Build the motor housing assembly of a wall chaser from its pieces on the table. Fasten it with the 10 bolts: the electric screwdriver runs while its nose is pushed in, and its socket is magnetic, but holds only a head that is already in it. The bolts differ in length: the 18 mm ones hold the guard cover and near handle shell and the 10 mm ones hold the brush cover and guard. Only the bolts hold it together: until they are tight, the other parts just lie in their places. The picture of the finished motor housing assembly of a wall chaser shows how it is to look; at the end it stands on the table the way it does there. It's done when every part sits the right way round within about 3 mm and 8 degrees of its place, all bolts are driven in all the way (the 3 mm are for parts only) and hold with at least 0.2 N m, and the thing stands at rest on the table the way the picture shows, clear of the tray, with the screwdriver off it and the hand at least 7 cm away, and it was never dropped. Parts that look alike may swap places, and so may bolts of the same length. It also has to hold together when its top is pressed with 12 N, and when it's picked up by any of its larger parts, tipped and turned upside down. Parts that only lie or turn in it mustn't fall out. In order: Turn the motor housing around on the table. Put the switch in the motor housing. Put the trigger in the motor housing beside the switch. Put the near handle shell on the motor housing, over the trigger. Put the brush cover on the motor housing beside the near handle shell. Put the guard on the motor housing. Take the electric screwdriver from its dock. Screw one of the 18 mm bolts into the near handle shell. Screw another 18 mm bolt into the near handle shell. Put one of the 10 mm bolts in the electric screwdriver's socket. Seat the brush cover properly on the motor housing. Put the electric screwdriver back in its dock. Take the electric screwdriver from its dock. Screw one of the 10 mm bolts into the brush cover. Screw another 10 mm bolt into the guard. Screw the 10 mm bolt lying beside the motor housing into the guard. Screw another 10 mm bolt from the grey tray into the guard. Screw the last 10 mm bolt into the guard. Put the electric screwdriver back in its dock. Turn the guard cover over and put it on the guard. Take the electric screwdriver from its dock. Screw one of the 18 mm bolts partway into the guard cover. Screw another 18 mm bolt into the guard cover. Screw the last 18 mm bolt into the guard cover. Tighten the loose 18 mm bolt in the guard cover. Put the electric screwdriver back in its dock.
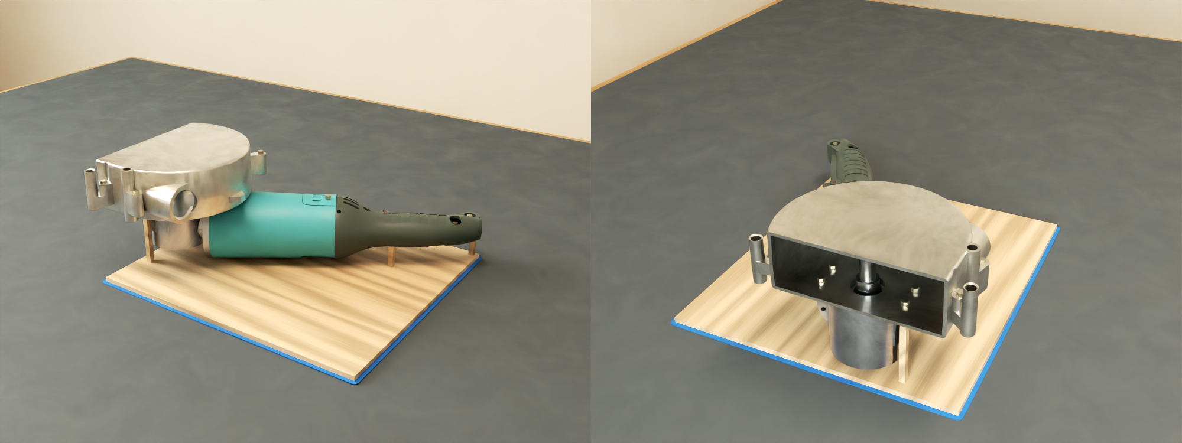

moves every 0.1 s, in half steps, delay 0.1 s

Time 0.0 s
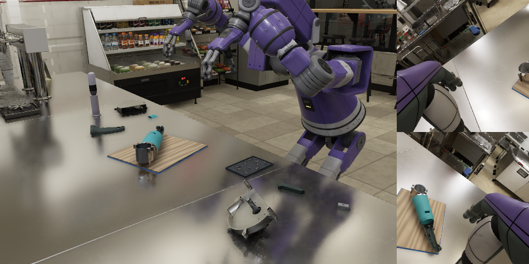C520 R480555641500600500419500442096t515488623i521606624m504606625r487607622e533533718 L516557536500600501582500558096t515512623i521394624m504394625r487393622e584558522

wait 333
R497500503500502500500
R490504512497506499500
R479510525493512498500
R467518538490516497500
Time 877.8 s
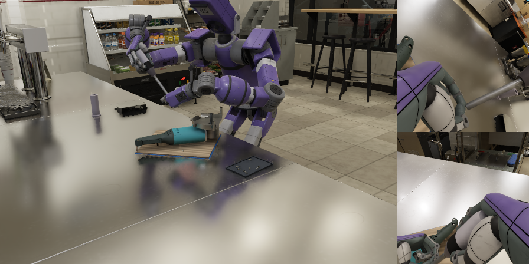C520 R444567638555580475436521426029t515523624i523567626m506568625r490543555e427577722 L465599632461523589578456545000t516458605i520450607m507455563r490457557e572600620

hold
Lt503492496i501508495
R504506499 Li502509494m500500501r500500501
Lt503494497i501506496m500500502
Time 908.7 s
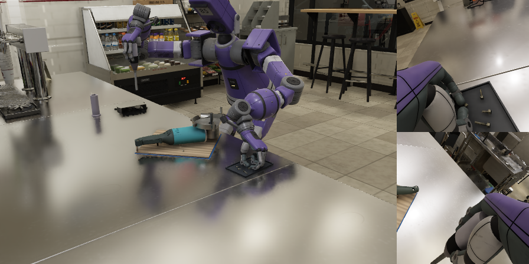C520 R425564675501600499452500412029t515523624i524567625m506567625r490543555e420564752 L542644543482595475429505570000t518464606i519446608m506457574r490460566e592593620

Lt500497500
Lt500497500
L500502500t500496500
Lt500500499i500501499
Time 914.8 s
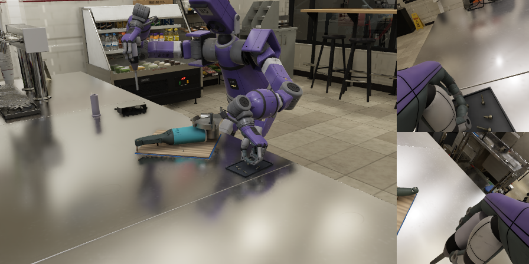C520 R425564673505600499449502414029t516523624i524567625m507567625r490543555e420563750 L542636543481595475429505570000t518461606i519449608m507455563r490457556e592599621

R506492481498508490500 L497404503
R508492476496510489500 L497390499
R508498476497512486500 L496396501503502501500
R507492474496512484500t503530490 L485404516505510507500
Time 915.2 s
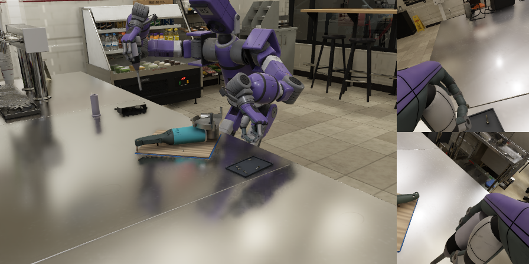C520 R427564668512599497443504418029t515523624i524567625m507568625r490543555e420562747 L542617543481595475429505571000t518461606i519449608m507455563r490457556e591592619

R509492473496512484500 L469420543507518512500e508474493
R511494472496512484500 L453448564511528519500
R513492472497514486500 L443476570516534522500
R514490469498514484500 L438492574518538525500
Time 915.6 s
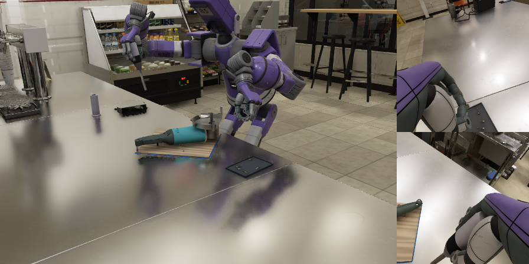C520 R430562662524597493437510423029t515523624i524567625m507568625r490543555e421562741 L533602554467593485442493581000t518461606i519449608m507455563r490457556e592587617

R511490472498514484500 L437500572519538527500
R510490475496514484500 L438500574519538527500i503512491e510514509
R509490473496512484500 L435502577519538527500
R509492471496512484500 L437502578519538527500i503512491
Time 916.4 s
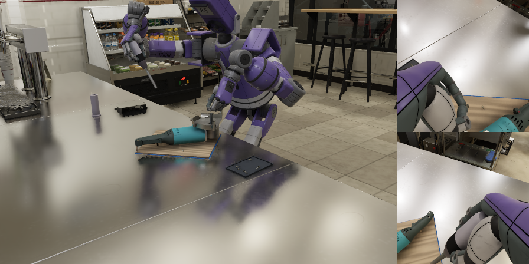C520 R436559648546587482426526438029t515523624i524567625m507568625r490543555e424560728 L503600590439570537507458590000t518461606i519449608m507455563r490457556e591598621

R508494476497512486500 L431498574517538528500e470528507
R509496478496512489500 L428498577517538528500
R508500482497510491500 L429498579518538525500
R510506486499506492500 L429500579518538525500
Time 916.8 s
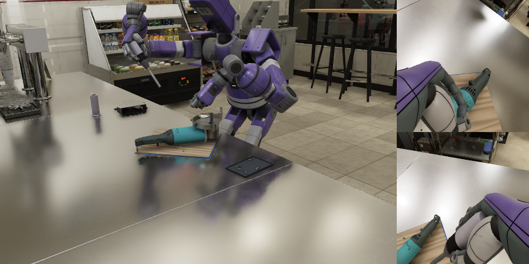C520 R438559643551583477424531443029t515523624i524567625m507568625r490543555e425561726 L489599605441554559536452580000t518461606i519449608m507455563r490457556e586603623

R512510491 L430502577516536526500
R511512496 L430506577516536526500
R508510499e498504505 L428508577518536525500
R504506499 L437506568515530522500
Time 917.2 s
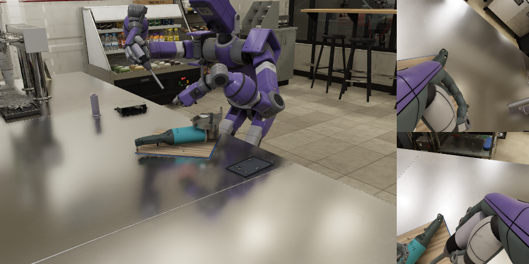C520 R440561641553581476424533444029t515523624i524567625m507568625r490543555e425562724 L472599625454532582568454557000t518461606i519449608m507455563r490457556e570612627

L452504554511524517500
R502498499 L471502532506514511500
R502500499 L488502513504506505500
R502500499
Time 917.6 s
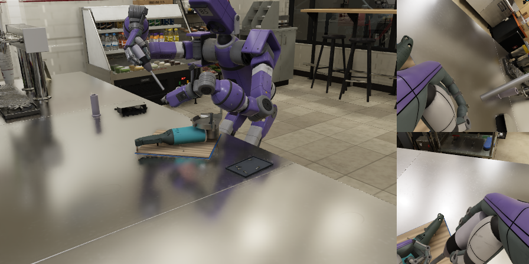C520 R440562641553581476424533444029t515523624i524567625m507568625r490543555e425562724 L465599633462524589579457545000t518461606i519449608m507455563r490457556e562615630

R502500499
hold
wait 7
Ri498484495
hold
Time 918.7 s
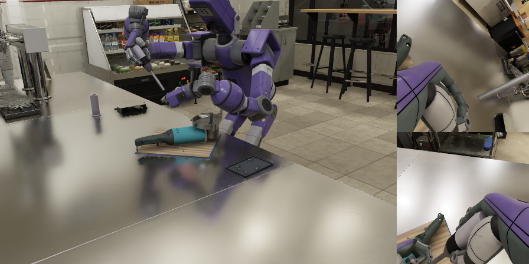C520 R441562641553581476424533444029t515523624i524567625m507568625r490543555e425563724 L465599633462523589579457545000t518461606i519449608m507455563r490457556e563615630

hold
Rm499486494
hold
hold
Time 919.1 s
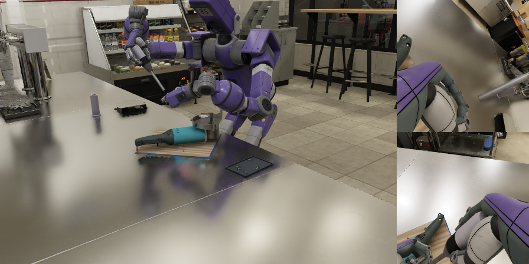C520 R441562641553581476424533444029t515523624i525567625m507568625r490543555e425563724 L465599633462523589579457545000t518461606i519449608m507455563r490457556e563615630

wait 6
Rt504530490
hold
hold
hold
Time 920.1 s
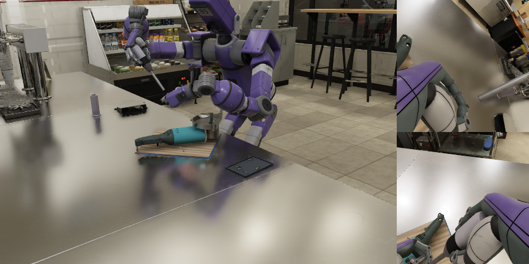C520 R441562641553581476424533444029t516523624i525567625m506567625r490543555e425563724 L465599633462523589579457545000t518461606i519449608m507455563r490457556e563615630

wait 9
Ri497484495
hold
hold
Rt503530490
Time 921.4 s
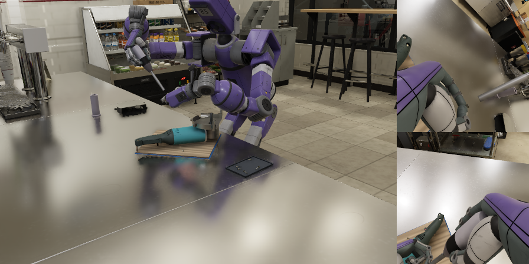C520 R441562641553581476424533444029t516523624i524567625m506567625r490543555e425563724 L465599633462523589579457545000t518461606i519449608m507455563r490457556e563615630

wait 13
Rt502530490
hold
hold
Rt503530490
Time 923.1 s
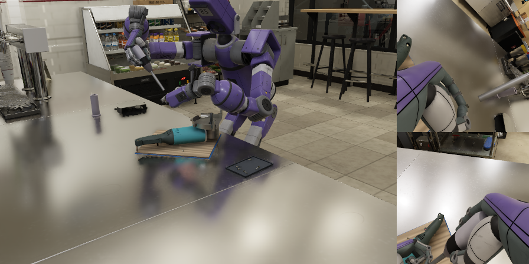C520 R441562641553581476424533444029t515523624i524567625m506567625r490543555e425563724 L465599633462523589579457545000t518461606i519449608m507455563r490457556e563615630

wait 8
Lt500488492
hold
hold
hold
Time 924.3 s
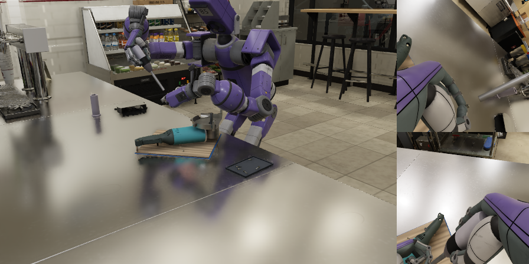C520 R441562641553581476424533444029t515523624i524567625m506568625r490543555e425563724 L465599633462523589579457545000t517461606i519449608m507455563r490457556e563615630

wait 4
Rt504530490
hold
hold
hold
Rt503530490
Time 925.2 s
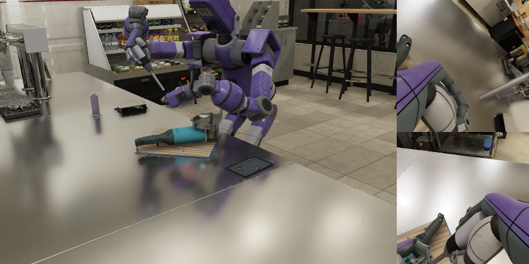C520 R441562641553581476424533444029t515523624i524567625m506567625r490543555e425563724 L465599633462523589579457545000t517461606i519449608m507455563r490457556e563615630

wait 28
R504500499
R508504499
R510506498
R510506498
R508506499t502530490
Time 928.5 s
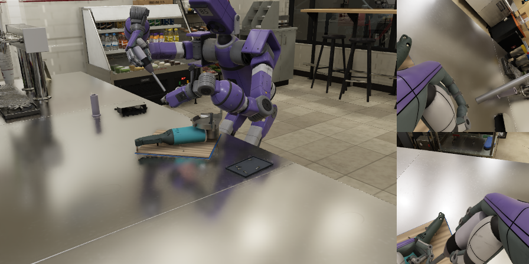C520 R442563641553581476424533444029t515523624i524567625m506567625r490543555e425563724 L465599633462523589579457545000t517461606i519449608m507455563r490457556e563615630

R506506500 L502498499
hold
R502500499t503530490
L500500500
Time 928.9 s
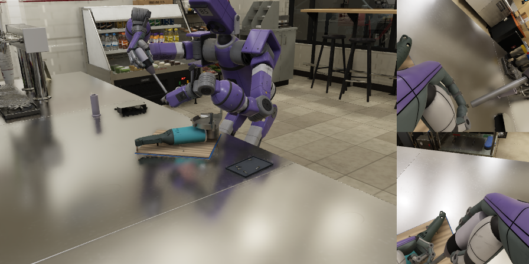C520 R443565640553581476424533444029t515523624i524567625m506568625r490543555e425564724 L466599633462523589579457545000t517461606i519449608m507455563r490457556e563615630

hold
hold
Rt504530490
hold
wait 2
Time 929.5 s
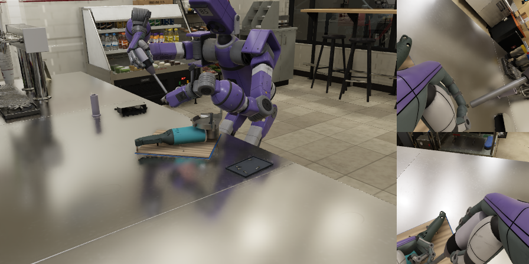C520 R444565640553581476424533444029t515523624i524567625m506568625r490543555e425564724 L465599633462523589579457545000t517461606i519449608m507455563r490457556e563615630

Li503512492
hold
hold
hold
hold
L500500500
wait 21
Rt504530490
hold
hold
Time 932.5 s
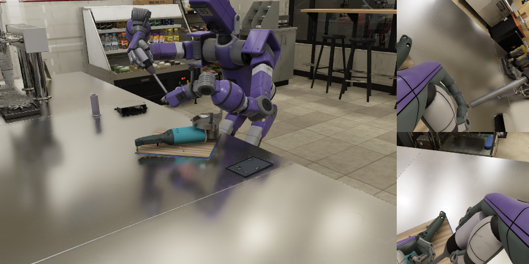C520 R444565640553581476424533444029t515523624i524567625m506568625r490543555e425564724 L465599633462523589579457545000t517461606i519449608m507455563r490457556e563615630

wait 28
Rt503530490
hold
hold
R500496500
R501496497
hold
hold
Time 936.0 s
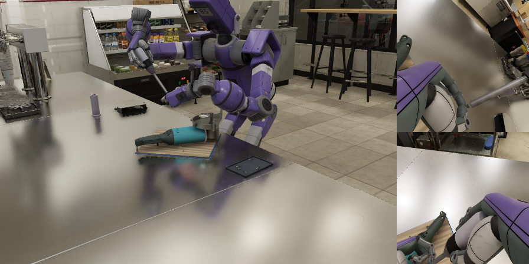C520 R444565640553581476424533444029t515523624i524567625m506568625r490543555e425564724 L465599633462523589579457545000t517461606i519449608m507455563r490457556e563615630

hold
hold
hold
hold
hold
hold
Lt501488493
hold
Lt501488492
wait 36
R500500500
R502502499
R504504499
R504504499
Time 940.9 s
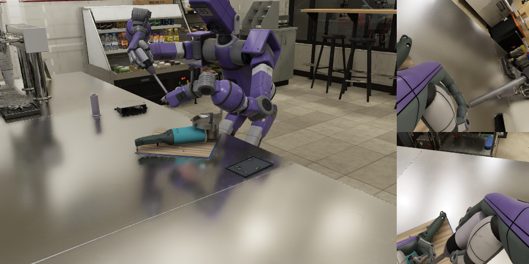C520 R444565640553581476424533444029t515523624i524567625m506568625r490543555e425565724 L465599633462523589579457545000t517461606i519449608m507455563r490457556e563615630

R506504498
R506506500
R506506500
R506506498
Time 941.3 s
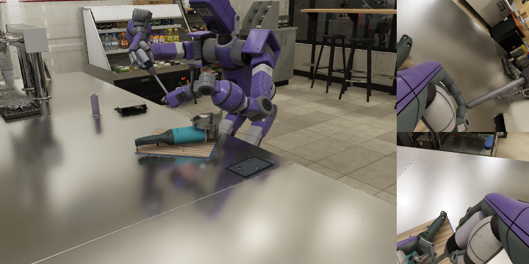C520 R445566639553581476424533444029t515523624i524567625m506567625r490543555e425565723 L466599633462524589578457545000t516461606i519449608m507455563r490457556e563615630

R508508497
R508508499
R506508498
R506508498m500487495
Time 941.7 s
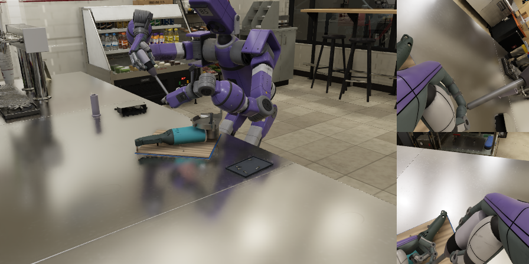C520 R445567639553581476424533444029t515523624i524567625m506567625r490543555e425565723 L466600633462524589578457545000t516461606i519449608m507455563r490457556e563615630

R506508498
hold
R506506498 Li503512491
Lt503488493
hold
R504504501
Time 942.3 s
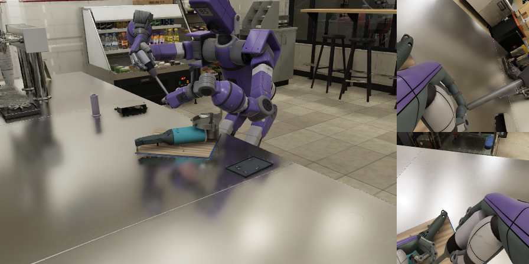C520 R446567639553581476424533444029t515523624i524567625m506567625r490543555e425566723 L466600633462524589578457545000t516461606i519449608m507455563r490457556e563615630

R503500501
R501498502
R500498500
R500498500
hold
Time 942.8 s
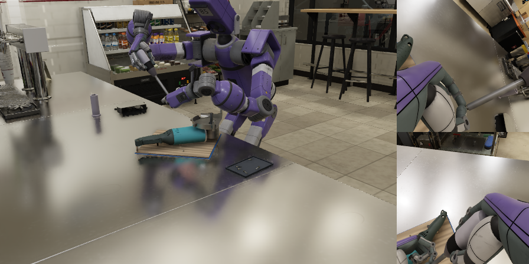C520 R445567639553581476424533444029t515523624i524567625m506568625r490543555e425565723 L466600633462524589578457545000t516461606i519449608m507455563r490457556e563615630

hold
hold
Rt502530490
hold
hold
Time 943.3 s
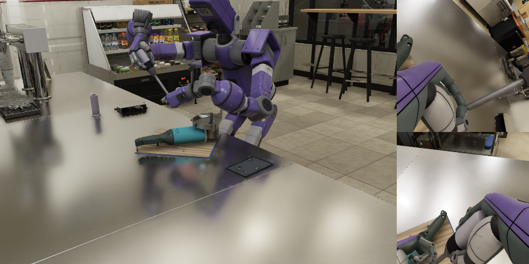C520 R445566639553581476424533444029t515523624i524567625m506568625r490543555e425565723 L466600633462524589578457545000t516461606i519449608m507455563r490457556e563615630

Rt503530490
hold
Lt504488493
hold
Rt504530490
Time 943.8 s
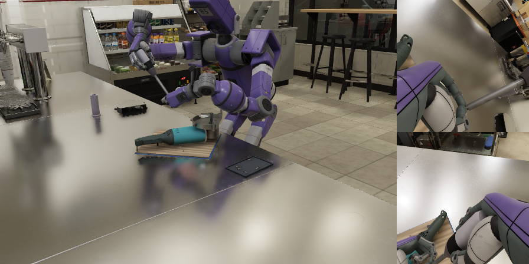C520 R445566639553581476424533444029t515523624i524567625m506568625r490543555e425565723 L466600633462524589578457545000t516461606i519449608m507455563r490457556e563615630

hold
hold
hold
hold
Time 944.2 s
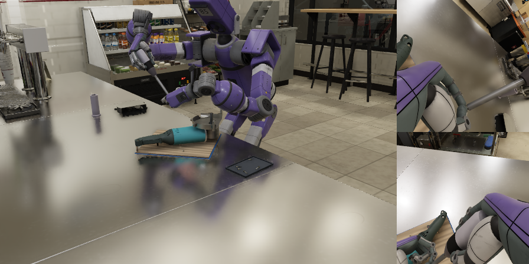C520 R445566639553581476424533444029t515523624i524567625m506568625r490543555e425565723 L466600633462524589578457545000t517461606i519449608m507455563r490457556e563615630

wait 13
Rt504530490
hold
hold
hold
hold
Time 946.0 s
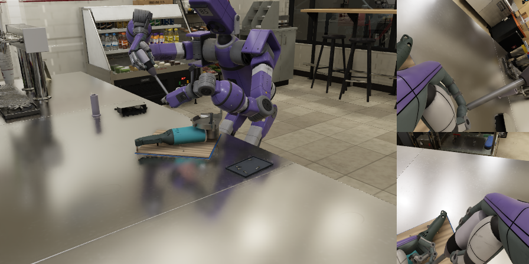C520 R445566639553581476424533444029t515523624i524567625m506568625r490543555e425565723 L466600633462524589578457545000t517461606i519449608m507455563r490457556e563615630

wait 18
Rt504530490
hold
hold
hold
hold
hold
hold
hold
hold
hold
Li503512490
hold
hold
hold
hold
hold
hold
hold
hold
hold
hold
Lt503488494
hold
hold
hold
hold
hold
hold
hold
hold
R499500498
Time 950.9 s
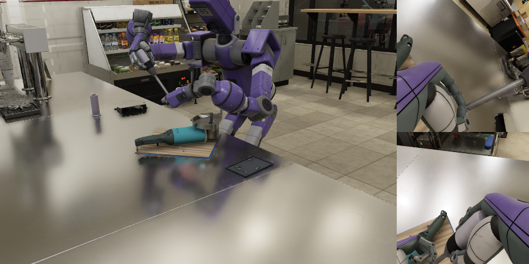C520 R445566639553581476424533444029t515523624i524567625m506568625r490543555e425565723 L466600633462524589578457545000t517461606i519449608m507455563r490457556e563615630

R499498496
R499498496
hold
R501500497
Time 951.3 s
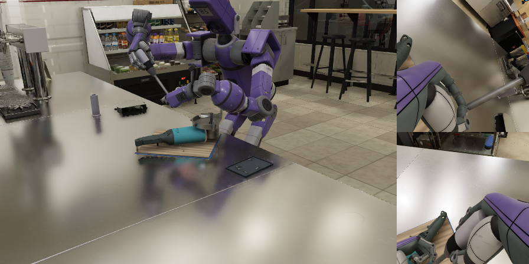C520 R444566639553581476424533444029t516523624i524567625m506568625r490543555e425565723 L466599633462523589578457545000t517461606i519449608m507455563r490457556e563615630

R504502499
R506506498
R506508500
R506506500
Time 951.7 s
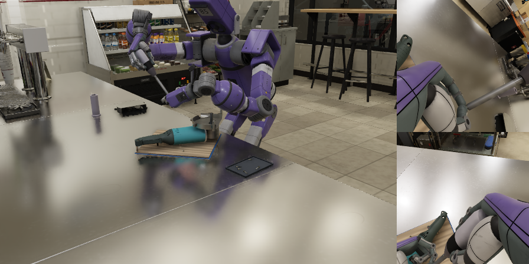C520 R445567639553581476424533444029t516523624i524567625m506568625r490543555e425565723 L466600633462524589578457545000t517461606i519449608m507455563r490457556e563615630

R506506498t503530490
R508508497
hold
hold
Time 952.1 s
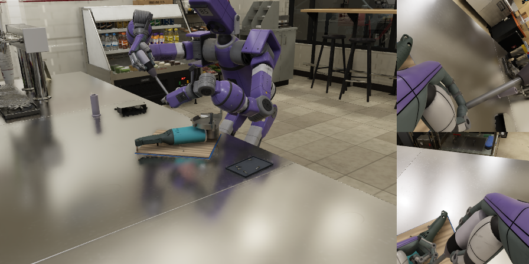C520 R445567638553581476424533444029t515523624i524567625m506568625r490543555e425566723 L466600633462523589578457545000t517461606i519449608m507455563r490457556e563615630

R504506501
hold
R504506499t505530490 Lt502489494
hold
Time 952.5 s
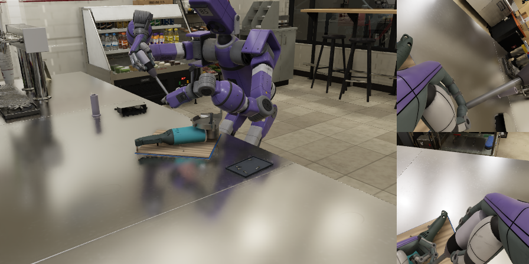C520 R445567639553581476424533444029t514523624i524567625m506568625r490543555e425566723 L466600633462523589578457545000t517461606i519449608m507455563r490457556e563615630

R504504499
R503502501
R501498502
R501496502
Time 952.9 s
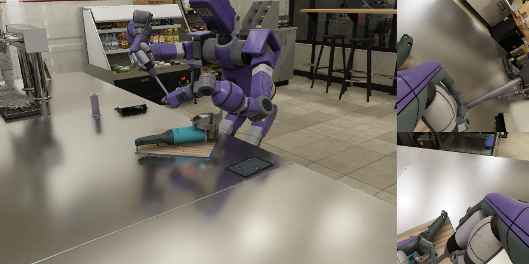C520 R445567639553581476424533444029t515523624i524567625m506568625r490543555e425566723 L466600633462523589578457545000t517461606i519449608m507455563r490457556e563615630

R500496500
hold
hold
hold
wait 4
